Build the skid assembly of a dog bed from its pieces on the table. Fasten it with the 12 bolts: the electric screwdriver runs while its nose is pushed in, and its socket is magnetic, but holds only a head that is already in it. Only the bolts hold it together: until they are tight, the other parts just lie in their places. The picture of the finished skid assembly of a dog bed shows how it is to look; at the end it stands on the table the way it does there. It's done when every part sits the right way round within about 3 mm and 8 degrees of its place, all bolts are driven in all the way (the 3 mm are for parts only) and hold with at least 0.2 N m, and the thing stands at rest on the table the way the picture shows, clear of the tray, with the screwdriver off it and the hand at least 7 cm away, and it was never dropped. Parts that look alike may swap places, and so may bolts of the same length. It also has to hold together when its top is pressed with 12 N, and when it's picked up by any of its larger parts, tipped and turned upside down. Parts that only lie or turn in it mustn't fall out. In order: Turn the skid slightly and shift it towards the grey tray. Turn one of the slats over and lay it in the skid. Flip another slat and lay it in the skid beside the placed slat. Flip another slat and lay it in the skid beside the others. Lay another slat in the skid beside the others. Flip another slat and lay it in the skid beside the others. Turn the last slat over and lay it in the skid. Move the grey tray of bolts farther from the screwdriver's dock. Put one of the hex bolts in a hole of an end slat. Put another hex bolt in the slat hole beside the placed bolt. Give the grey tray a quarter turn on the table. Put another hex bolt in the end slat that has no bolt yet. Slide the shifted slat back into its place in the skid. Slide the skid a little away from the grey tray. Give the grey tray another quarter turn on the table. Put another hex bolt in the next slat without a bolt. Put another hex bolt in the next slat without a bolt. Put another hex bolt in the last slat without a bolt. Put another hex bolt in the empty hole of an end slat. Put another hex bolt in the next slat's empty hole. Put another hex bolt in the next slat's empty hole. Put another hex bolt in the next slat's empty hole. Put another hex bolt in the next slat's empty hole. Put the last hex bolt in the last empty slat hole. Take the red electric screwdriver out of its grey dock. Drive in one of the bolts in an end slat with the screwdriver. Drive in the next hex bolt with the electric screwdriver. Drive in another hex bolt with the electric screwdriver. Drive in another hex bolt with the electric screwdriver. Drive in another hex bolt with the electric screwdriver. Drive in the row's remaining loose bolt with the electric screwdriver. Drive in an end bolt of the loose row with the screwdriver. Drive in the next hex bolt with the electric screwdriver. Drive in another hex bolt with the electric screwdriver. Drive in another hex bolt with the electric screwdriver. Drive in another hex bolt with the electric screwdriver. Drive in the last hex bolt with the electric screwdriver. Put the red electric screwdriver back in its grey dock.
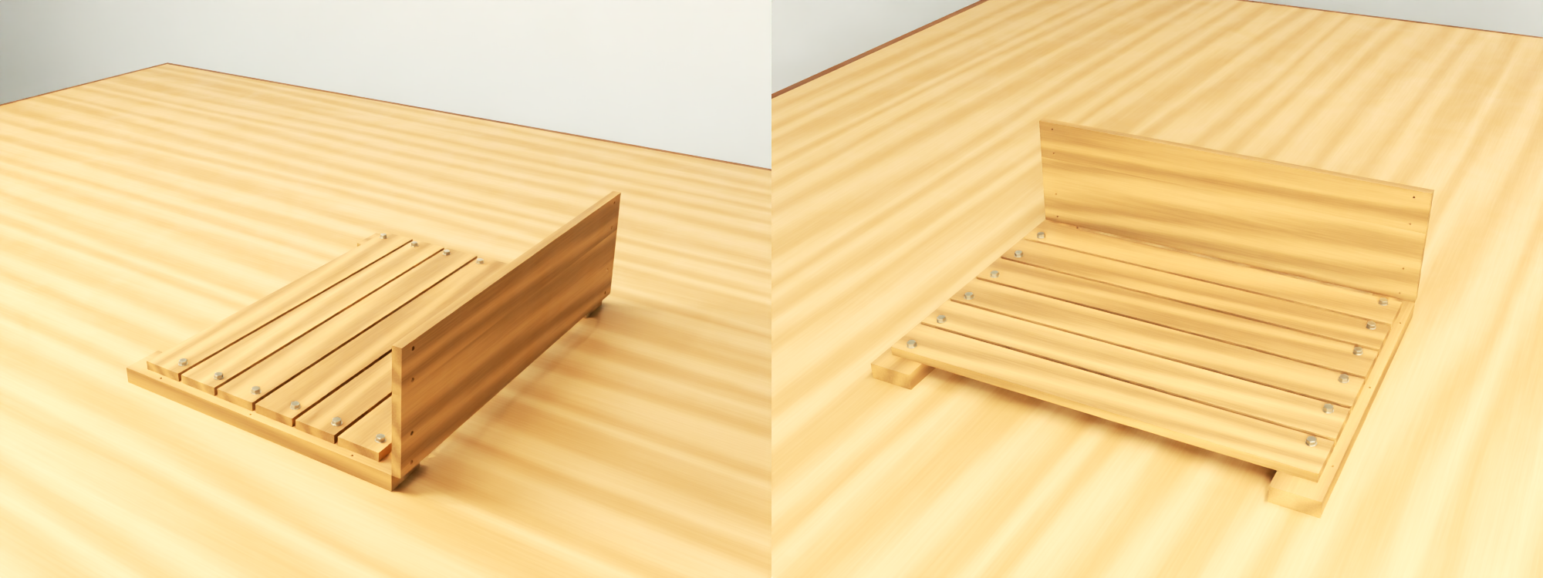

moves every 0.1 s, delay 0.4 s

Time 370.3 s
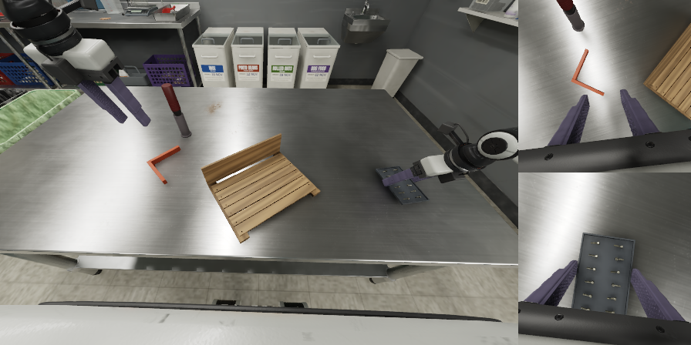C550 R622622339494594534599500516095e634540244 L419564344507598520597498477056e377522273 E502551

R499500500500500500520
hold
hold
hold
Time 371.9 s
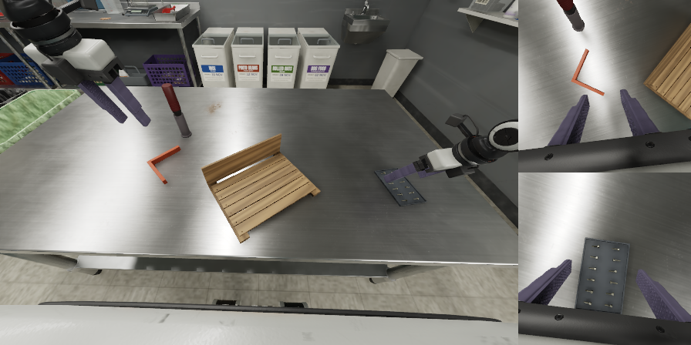C550 R622612339495594535599500516115e635538243 L420564344507598520597498477056e377522274 E502551

hold
hold
hold
hold
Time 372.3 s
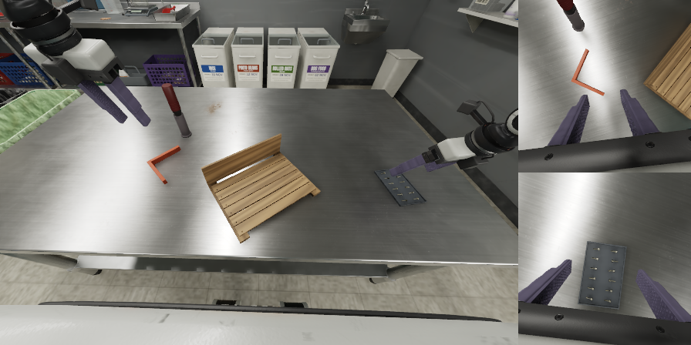C550 R622606339495594534599500516115e635537242 L420564344507598520597498477056e377522274 E502551

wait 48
R500499500499498500460
R499497500496496499460
R497495499492492498460
R495494498488486496460
R495494497484481494460e487496536
R494496497482478492460
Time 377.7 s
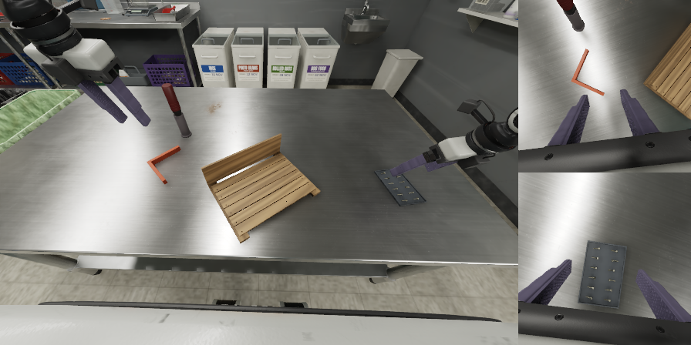C550 R622606339494595532598500519105e635537244 L420564344507598520597498477056e377522274 E502551

R494499497481478490460
R495502497481478488460
R496502498483477487475
R497503499485477485500
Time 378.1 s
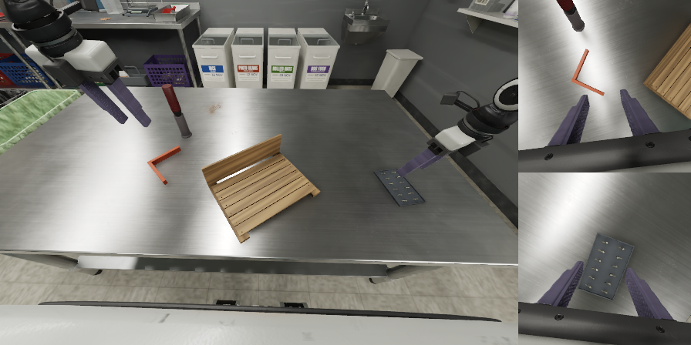C550 R620604337497600508589499545054e629537258 L420565344507598520597498477056e377523274 E502551

R497504500486477483500e477496527
R497504501487477482500
R498503502489478482500
R497505503490478481500
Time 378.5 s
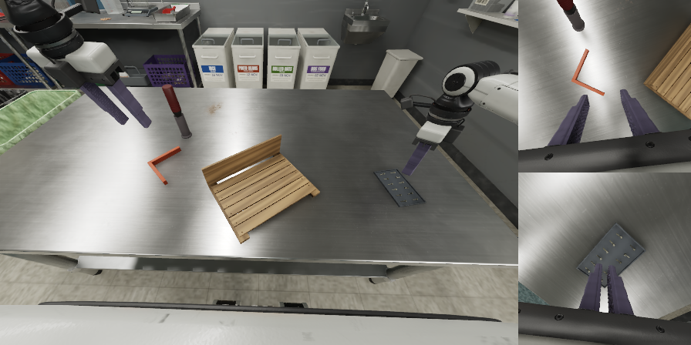C550 R618605336518597484568500573010e619537275 L419565344507598520597498477056e377523274 E502551

R497507504492477480500
R496507505494477480500
R496508506496477480500
R496510507498477479500
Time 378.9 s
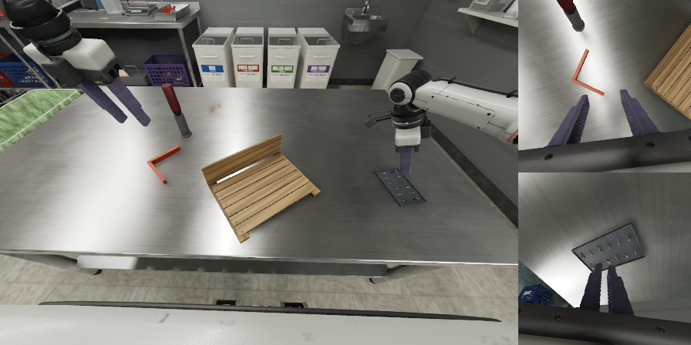C550 R617605338551584479539500592010e610536284 L420564344507598520597498477056e377522274 E502551

R496512507499479480500
R495514507500482483500e488509507
R495516506501485487500
R497513504501490492500
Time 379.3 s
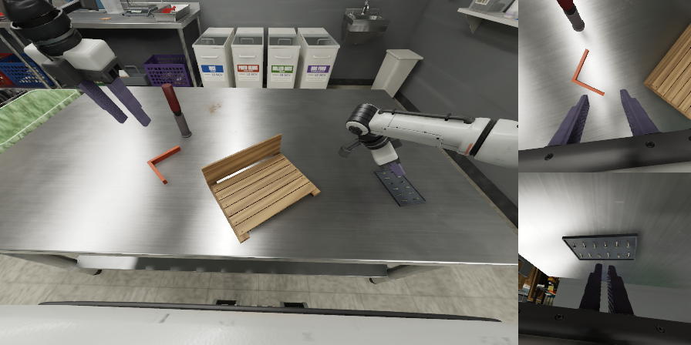C550 R616609341579562498503500600010e604540288 L420564344507598520597498477056e377522274 E502551

R499509501500496496500
R499504500500499499500
hold
R500500500
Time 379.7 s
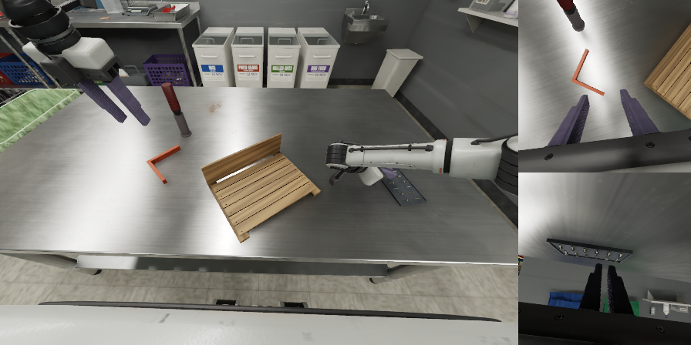C550 R614614344588544517481501598010e600544290 L419564344507598520597498477056e377522274 E502551

R500500500500500500500
hold
hold
hold
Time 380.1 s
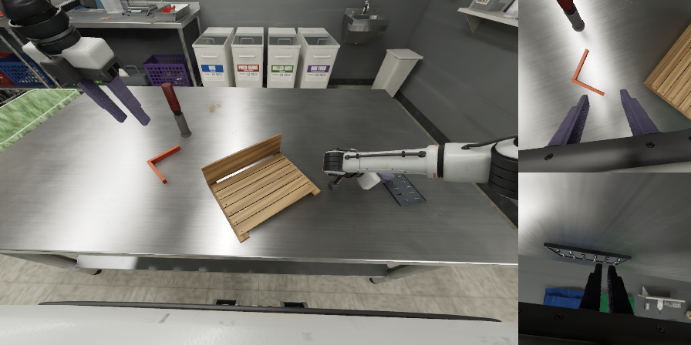C550 R613615344588543518480501598010e599544290 L420564344507598520597498477056e377522274 E502551

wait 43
R502500501
R507501502
R514501503
R521502504
R526502506
R526503506
R521505504
R512507502500500500500
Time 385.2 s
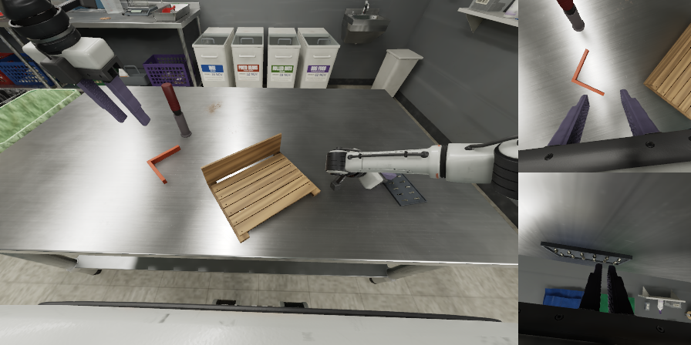C550 R618615345589543518480501598010e601544289 L420564344507598520597498477056e377522274 E502551

R504507501
R500506501
R500504500
hold
